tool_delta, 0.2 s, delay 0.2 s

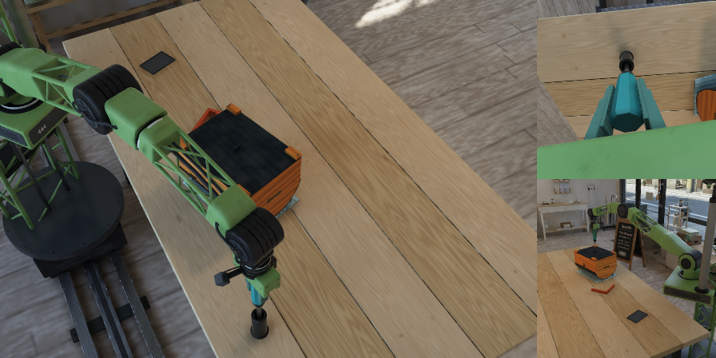R -33 1169 614, 0 100 0, -62 0 78, 32. Base. Camera 1368, -1 77 63, 100 1 0

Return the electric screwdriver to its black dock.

R501500539500500500468 B500500500
